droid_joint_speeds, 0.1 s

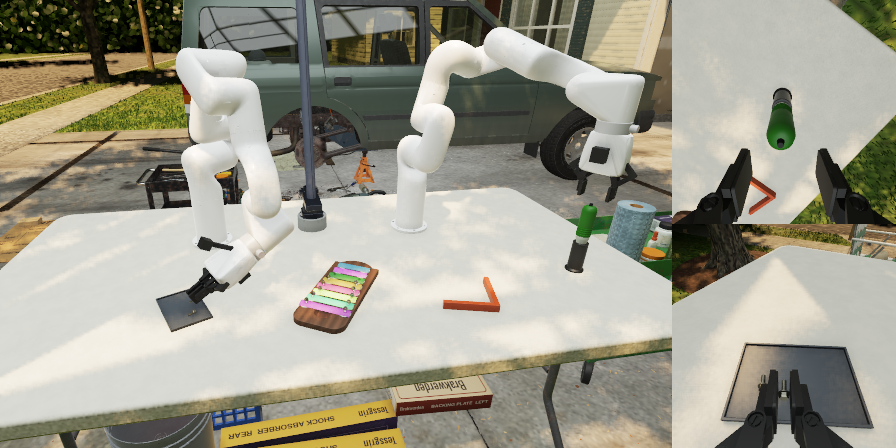R joints 46 18 -13 147 -74 62 160, 422 -324 805, 39 -80 -46, -90 -44 2, 11. L joints -98 15 58 105 -13 68 84, 424 694 999, 0 0 -100, 87 50 0, 60. Camera 1308 -144 1360, -90 16 -41, 17 99 0

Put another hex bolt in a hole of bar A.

[0.02, -0.28, 0.13, -0.08, 0.39, 0.03, -0.91, 1.00, 0.00, 0.00, 0.00, 0.00, 0.00, 0.00, 0.00, 0.33]
